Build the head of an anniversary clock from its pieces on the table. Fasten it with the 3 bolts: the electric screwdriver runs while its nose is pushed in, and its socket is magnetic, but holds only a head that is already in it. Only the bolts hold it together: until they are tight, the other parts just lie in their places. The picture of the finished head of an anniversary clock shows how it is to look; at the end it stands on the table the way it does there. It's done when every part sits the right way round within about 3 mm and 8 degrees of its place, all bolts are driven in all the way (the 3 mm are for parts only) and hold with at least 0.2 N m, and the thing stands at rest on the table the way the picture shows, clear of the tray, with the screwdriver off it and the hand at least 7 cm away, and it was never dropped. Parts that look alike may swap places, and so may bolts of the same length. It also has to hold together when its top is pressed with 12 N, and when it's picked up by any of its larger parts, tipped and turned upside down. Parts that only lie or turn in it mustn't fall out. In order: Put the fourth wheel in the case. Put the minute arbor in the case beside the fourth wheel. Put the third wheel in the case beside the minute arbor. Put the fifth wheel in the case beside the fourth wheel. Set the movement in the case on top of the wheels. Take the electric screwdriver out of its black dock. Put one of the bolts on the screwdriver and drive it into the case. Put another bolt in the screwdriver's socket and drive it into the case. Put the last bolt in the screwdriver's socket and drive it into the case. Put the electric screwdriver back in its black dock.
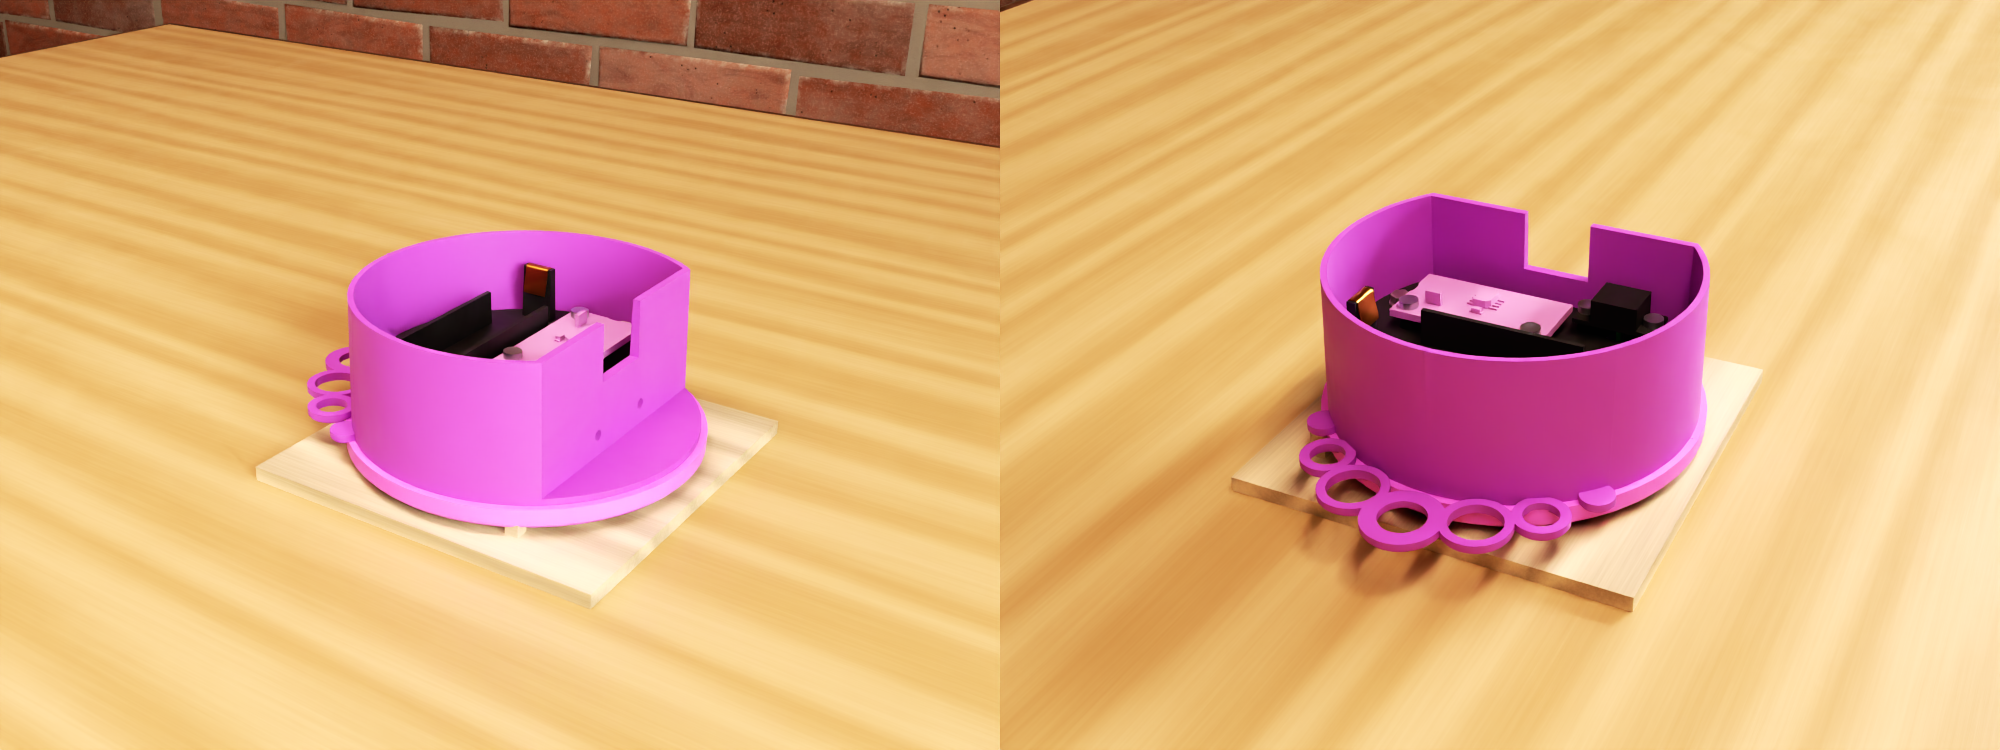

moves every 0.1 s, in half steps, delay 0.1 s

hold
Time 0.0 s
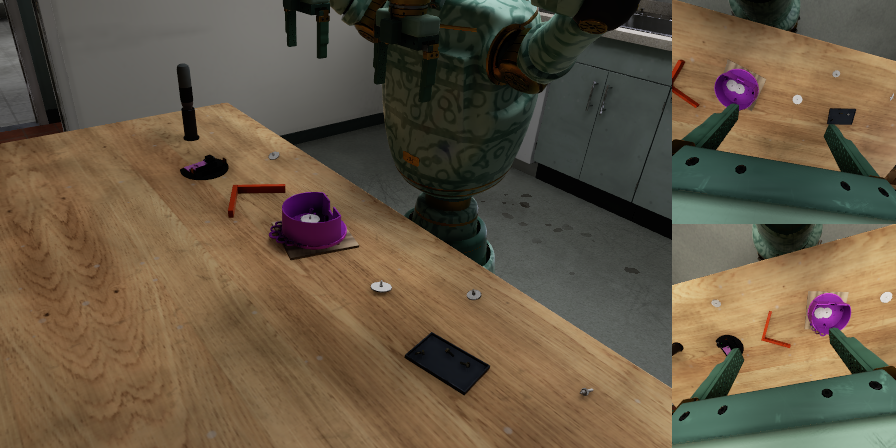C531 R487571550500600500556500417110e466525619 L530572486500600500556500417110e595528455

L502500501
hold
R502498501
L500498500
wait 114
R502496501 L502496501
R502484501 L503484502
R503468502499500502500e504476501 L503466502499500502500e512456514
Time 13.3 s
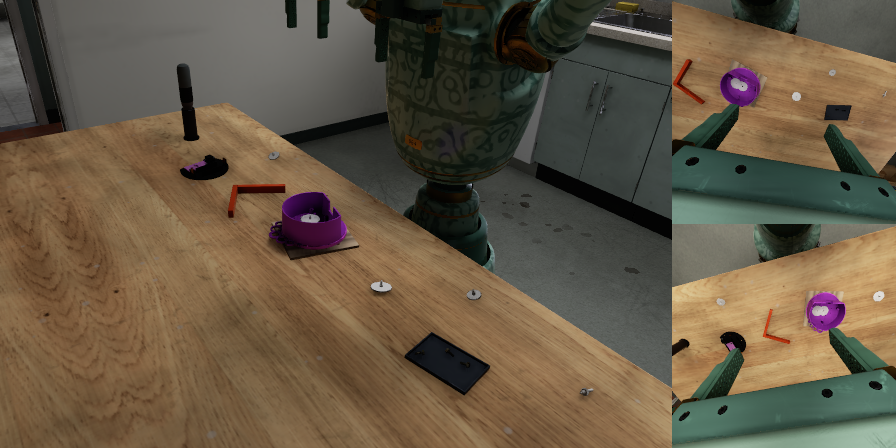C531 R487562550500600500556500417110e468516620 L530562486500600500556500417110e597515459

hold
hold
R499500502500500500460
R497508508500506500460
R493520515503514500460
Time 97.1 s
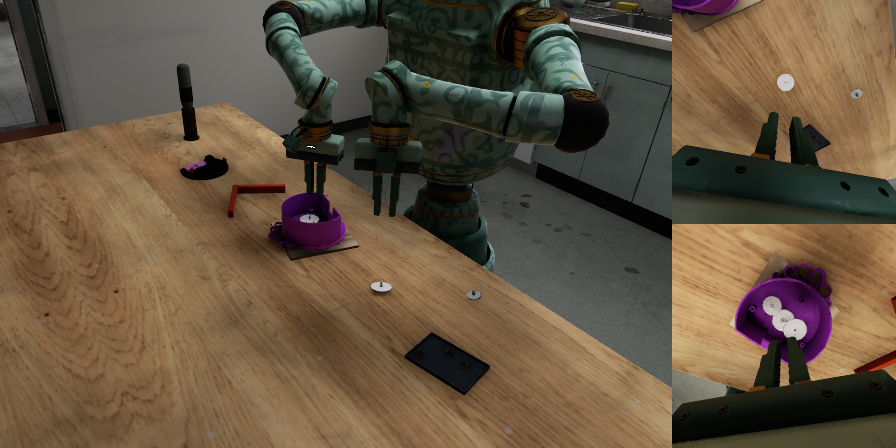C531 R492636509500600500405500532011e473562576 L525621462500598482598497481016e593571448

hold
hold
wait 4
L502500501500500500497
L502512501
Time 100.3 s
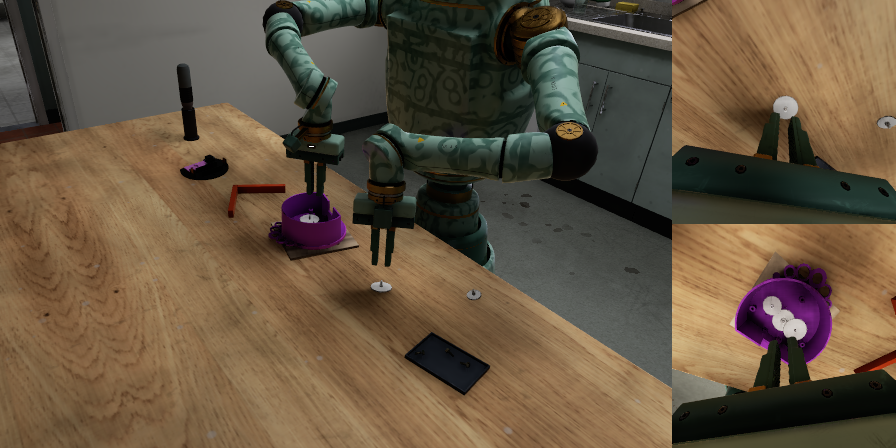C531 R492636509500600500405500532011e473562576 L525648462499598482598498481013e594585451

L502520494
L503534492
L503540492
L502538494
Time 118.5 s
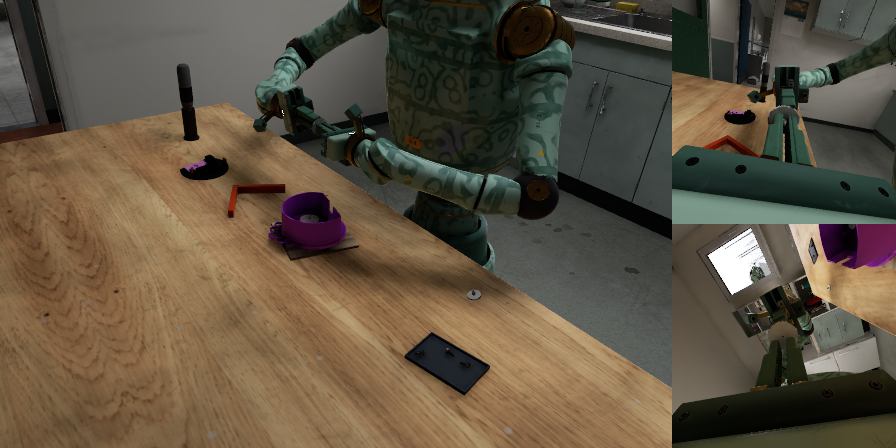C531 R494610544555499417518598511008e479600660 L495610540444500583583502556005e595617475

R506500492
R504500495
hold
hold
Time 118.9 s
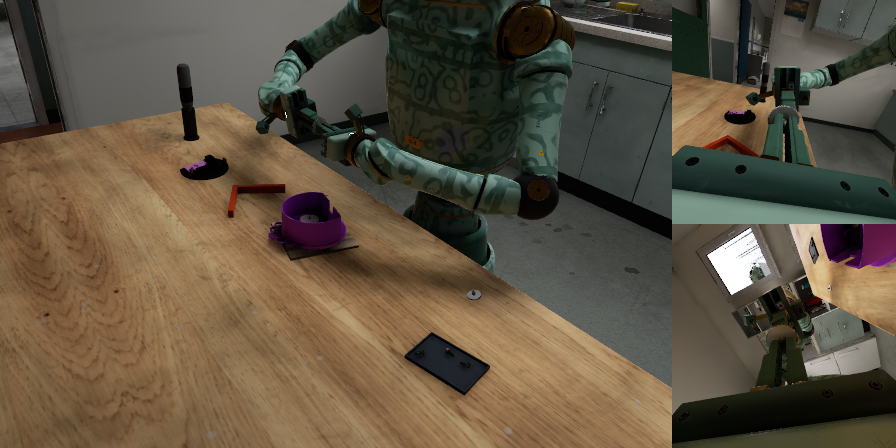C531 R496610542555499417518598511008e479601658 L495610540444500583583502556005e595617475

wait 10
R501498498500500500492
hold
hold
hold
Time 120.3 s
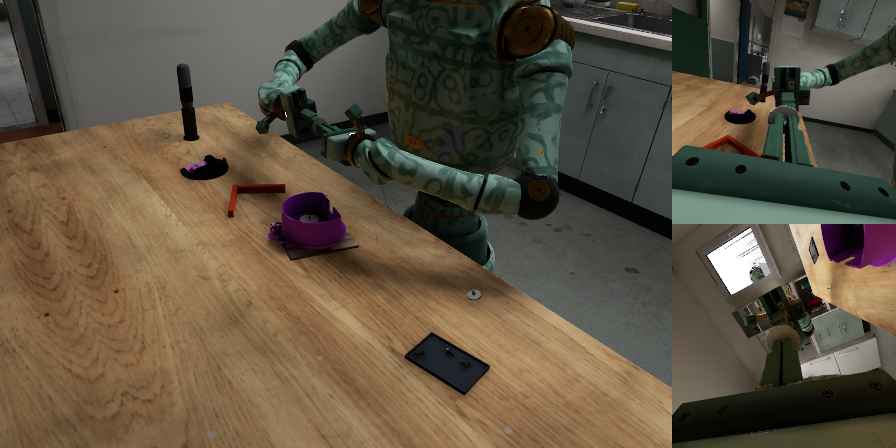C531 R496610542555499417518598511001e479601658 L495610540444500583583502556005e595617475

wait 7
Re506510499
hold
hold
hold
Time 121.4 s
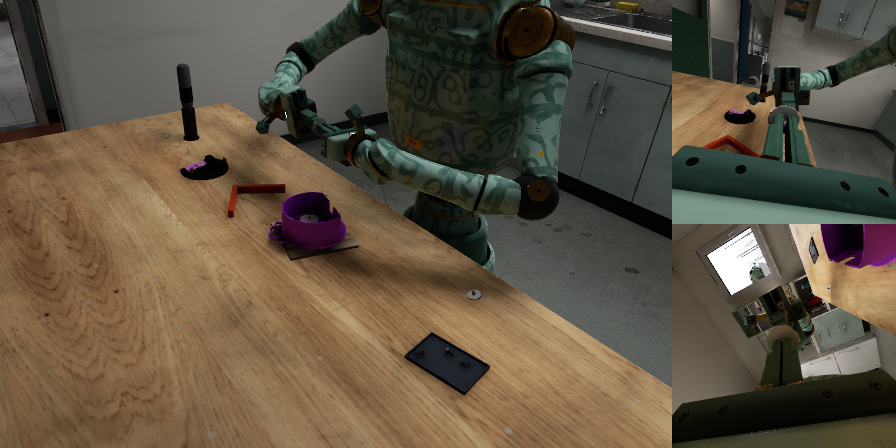C531 R496610542555499417518598511001e479602658 L495610540444500583583502556005e595617475

hold
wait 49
L500498503500500500514
L500498503500500500511
hold
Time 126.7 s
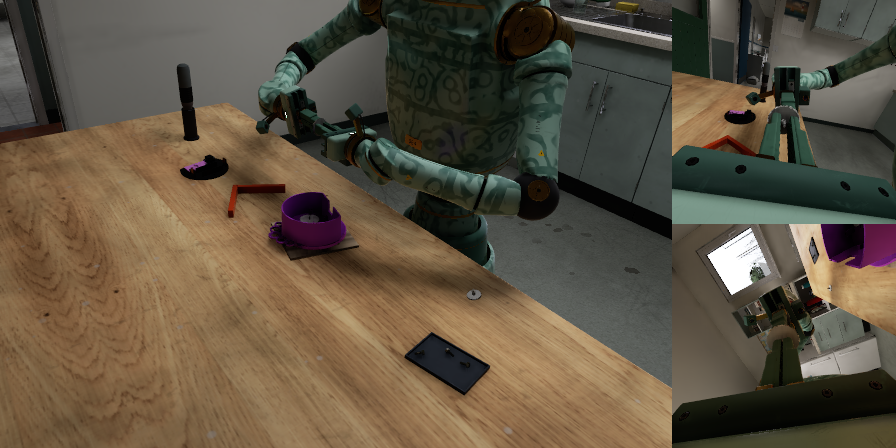C531 R496610542555499417518598511001e479602658 L495610540444500583583502556019e595617475

hold
hold
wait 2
R500500503 L501500498
R499500504 L504498495
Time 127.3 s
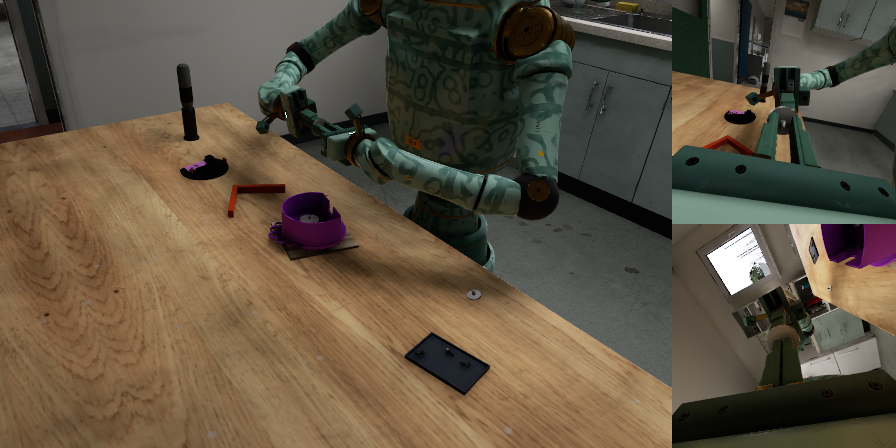C531 R496610542555499417518598511001e479602658 L495610540444500583583502556016e595617475

R494502508502500501500 L511500483
R488502511503500505500 L521500471498502499497
R486508504508500512500 L533506455492502497507
R487514494517498521500 L543514442485504493500e542470467
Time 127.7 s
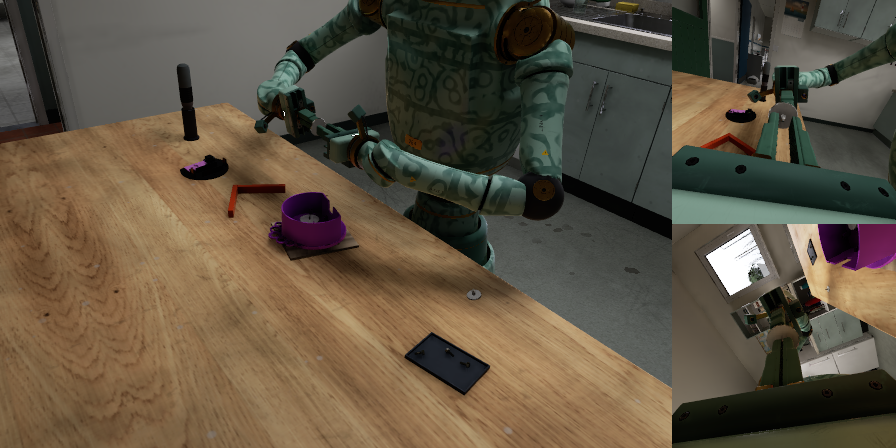C531 R494611543555501417517598512001e479601659 L497610537444501583583502556013e597616473

R490524474526496531500 L554522433476508488500
R494530457533496542500 L561530426467512484500
R497534446538494546500 L567536423459514480500
R496534443539492547500 L571542421453516478500
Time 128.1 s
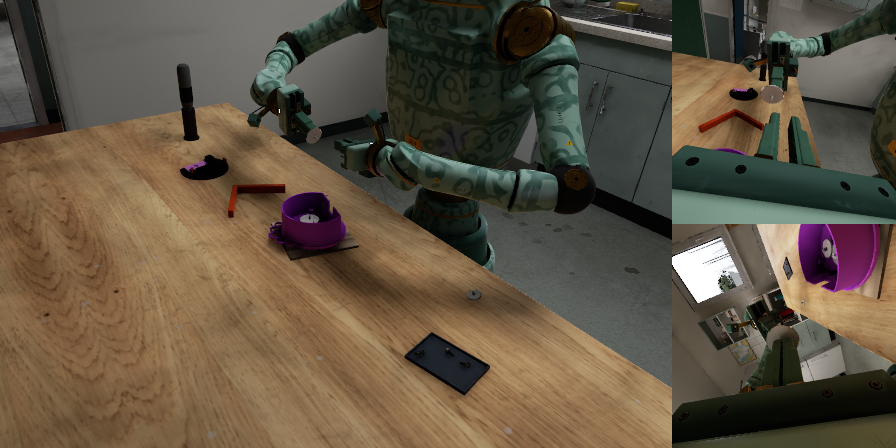C531 R492616538554526420496596529001e471593653 L508615523449519584586504551013e607607464

R495534442541490548500 L572542419452516477500
R494534444541488548500 L572542417453516475500
R492534445542488546500 L572540417453518475500
R492532445542488546500 L571540414453520475500
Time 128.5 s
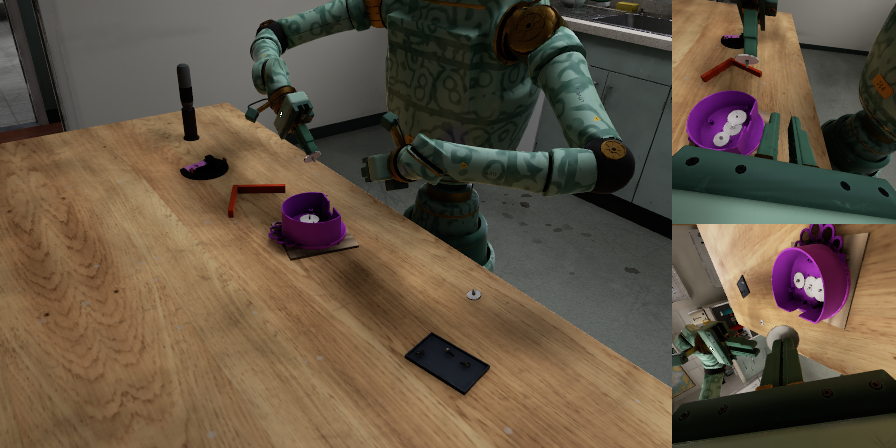C531 R491624525543568441459573555001e459579625 L524624504466557575592505538013e615588454

R492530445543486545500 L571540414454520474500
R492528445545482543500 L574538411453520473500
R494528449544482538500 L573536412454520474500
R496530453541484535500 L574534413454520474500
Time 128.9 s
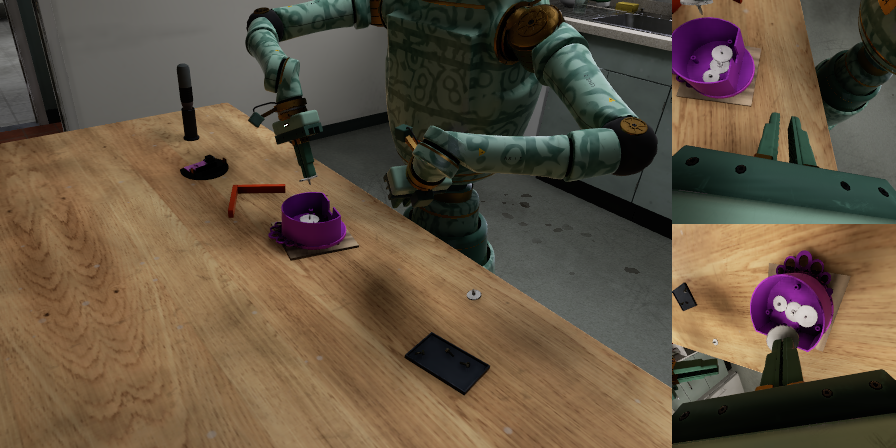C531 R489631513522593470435537566001e462566595 L539632485488583555597499524013e618580451

R499536463533488529500 L574534413456520472500
R498544473525490520500 L574534413456520472500
R500550484516492512500 L570534418457520474500
R501554493508496506500 L568534421460520473500
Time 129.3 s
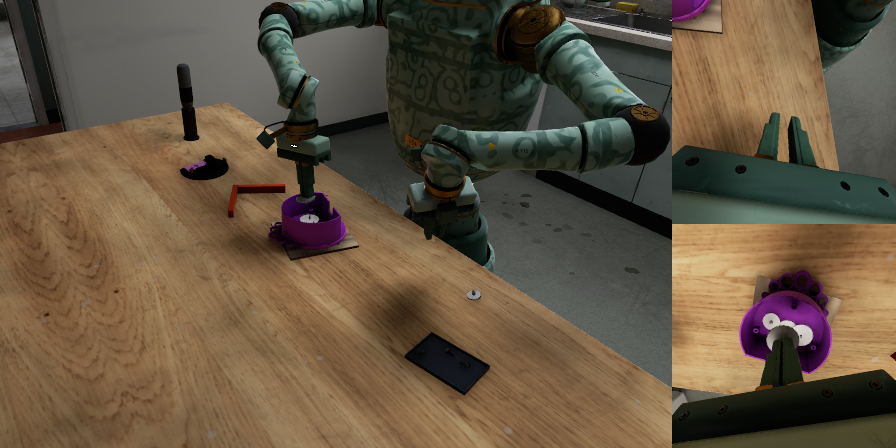C531 R488639506506600494425509565001e473565576 L554639467510596527598486513013e620576451

R501548498 L557534435466516478500
R502540501 L542532454474510484500
R502526501 L528526471485506490500
R502516501 L516520487492504494500
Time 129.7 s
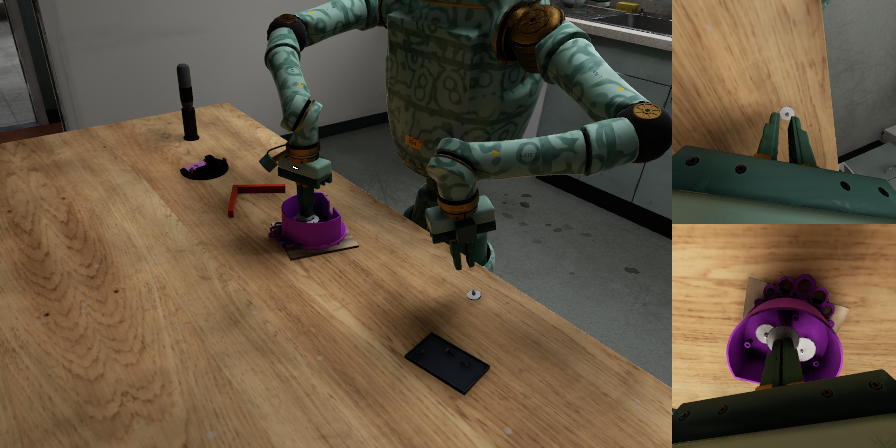C531 R488649505505600496424506565001e476570574 L564646455525597505597475507013e621577451

R502506501 L508512496
R502502501
hold
hold
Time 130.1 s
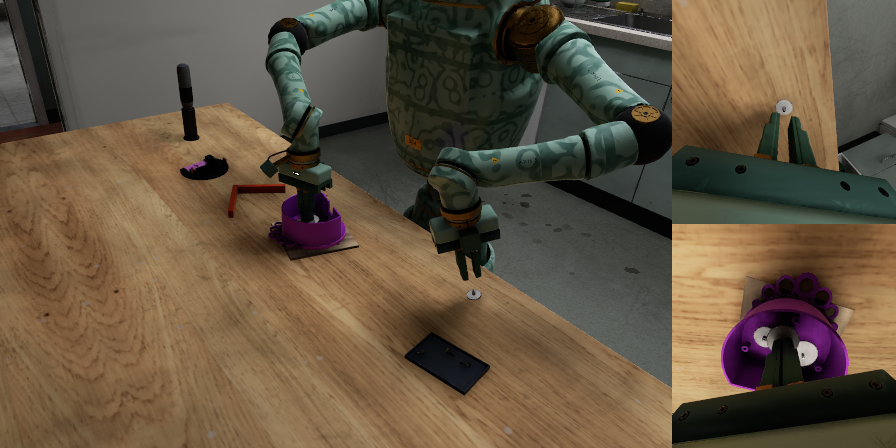C531 R488650505505600496424506565001e476571574 L566649454526596503596473507013e621577451

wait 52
R500502500
R500506500
R500510500500498500500
R498510499
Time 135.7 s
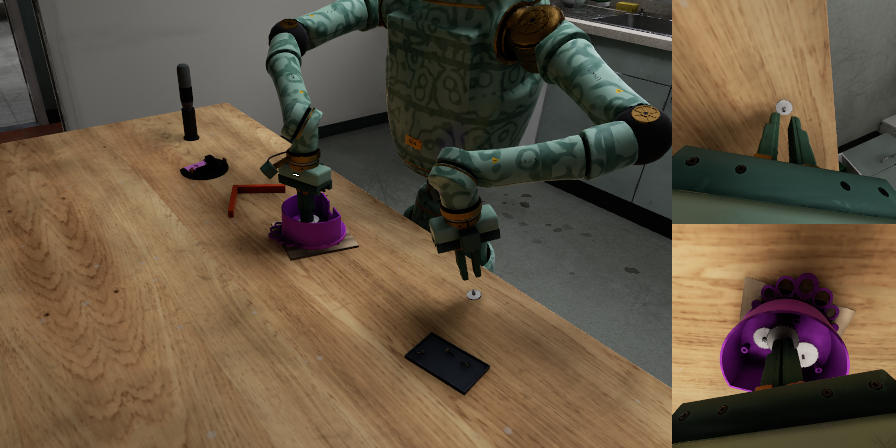C531 R488651505505600496424506565001e476571574 L566649454526596503596473507013e621577451

R498508499
R500506500
hold
hold
hold
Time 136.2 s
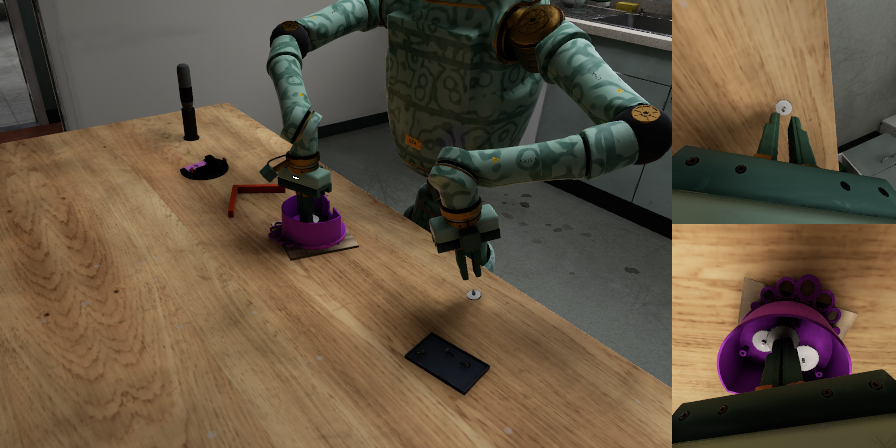C531 R488652505505600496423506564001e476572574 L566649454526596503596474507013e621577451

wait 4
R502500501
R503500500
R504500498
R506502499
R506502499
hold
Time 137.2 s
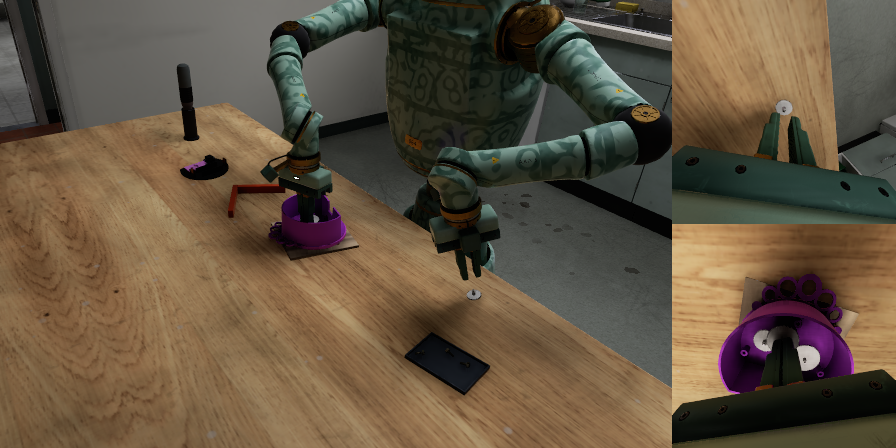C531 R488652505504600496424506564001e477572574 L566649454526596503596474507013e621577451

R500500503
hold
R499500502
hold
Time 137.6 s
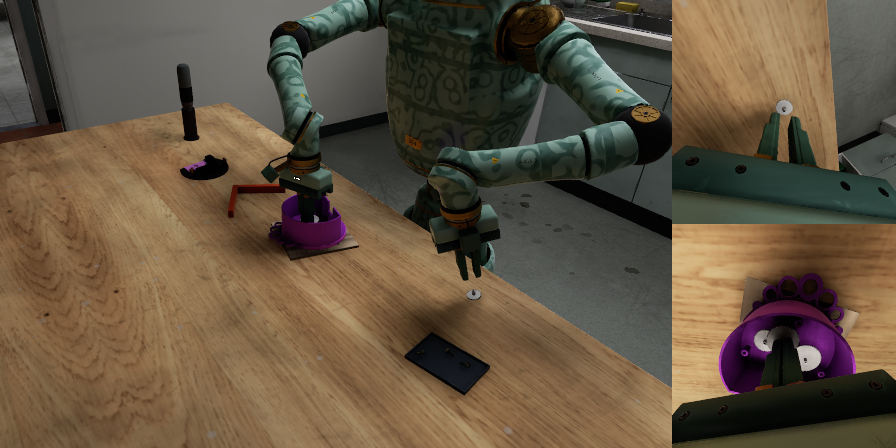C531 R488652504504600495423506564001e477572574 L566649454526596503596474507013e621577451

R500500500
R502500501
hold
R502500501
R500502503
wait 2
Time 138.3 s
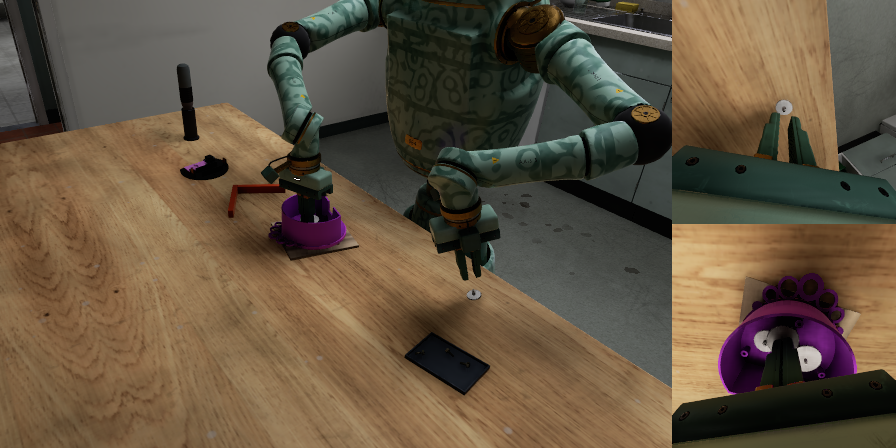C531 R488653504505600496424506564001e477573574 L566649454526596503596473507013e621577451

R502502501501500498500
hold
hold
hold
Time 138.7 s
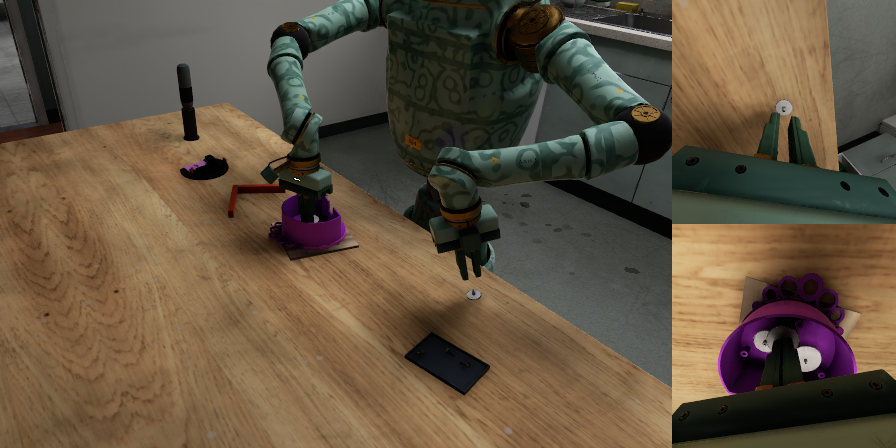C531 R488653504505600496424507564001e477573574 L566649454526596503596474507013e621577451

Re500492497
hold
hold
hold
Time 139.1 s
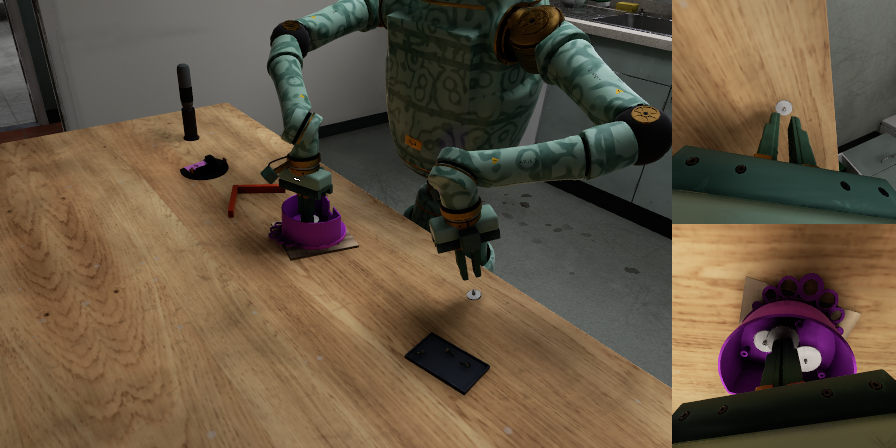C531 R488653504505600496424507564001e477572573 L566649454526596503596473507013e621577451

hold
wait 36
R502502501500500500514
R502502501500500500508 L500500500
R500500500 L498500499
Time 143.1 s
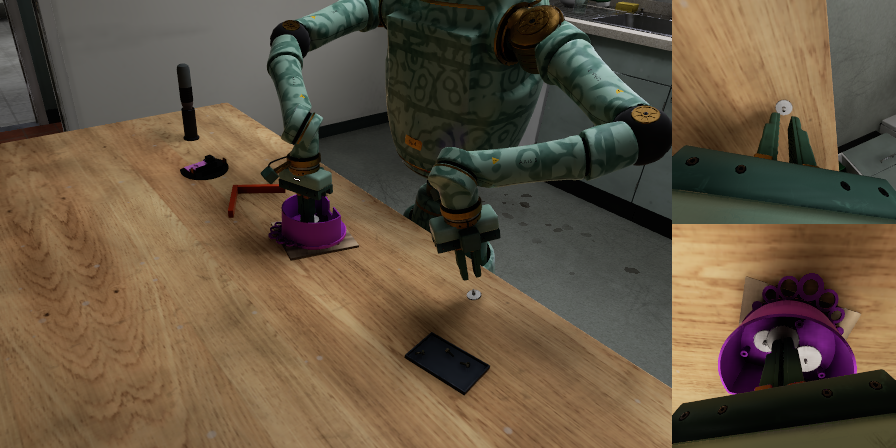C531 R488653504505600496424507564015e477572573 L566649454526596503596473507013e621577451

hold
hold
R500496500 L502508501
R500492500 L507518501502500501500
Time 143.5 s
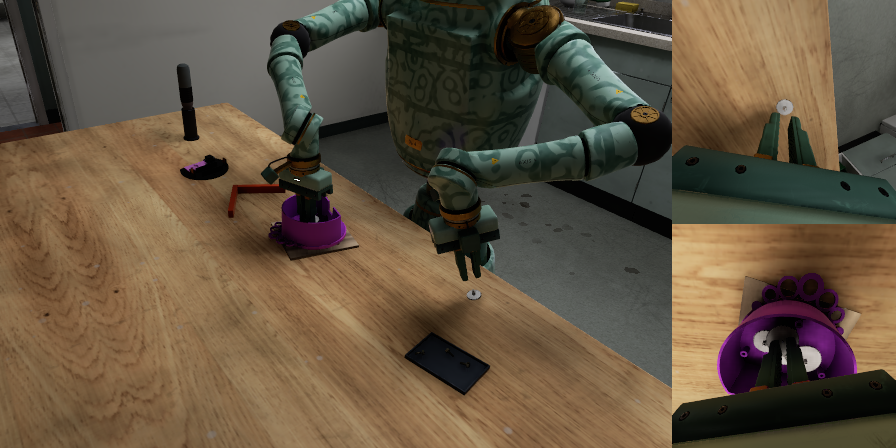C531 R488653504505600496424506564008e477572573 L566649454526596503596473507013e621577451

R500480500 L512530502503500500500
R502464501 L514540501503498500500
R502444501 L512538502
R500432500 L509530502
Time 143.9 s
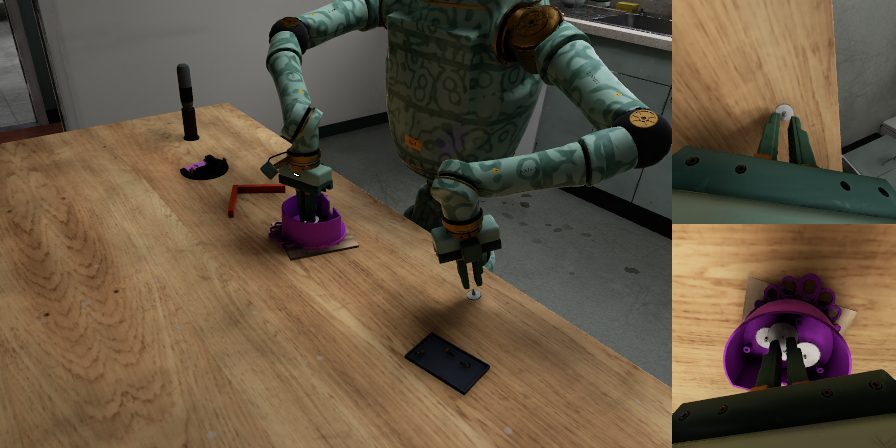C531 R488649504505600496424507564008e476569574 L568655454527596505596473507013e622579452

R500438500 L506518502
R500456503 L504510501
R502476501
L500500500500500500487
